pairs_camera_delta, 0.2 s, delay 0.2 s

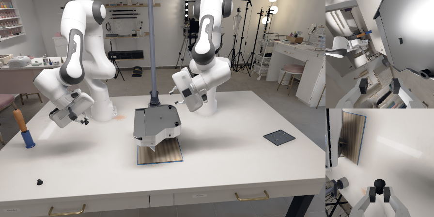R -394 57 992, 54 73 43, -77 63 -10, 13. L 57 -52 957, -88 45 17, 47 87 14, 42. Camera 695, -2 -88 -47

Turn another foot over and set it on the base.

R: position x=+88 y=-24 z=-25 rotation rx=+4.1 ry=+9.8 rz=-10.6 grip=-13 | L: position x=+5 y=-1 z=-53 rotation rx=+13.1 ry=-14.9 rz=+19.3 grip=+1
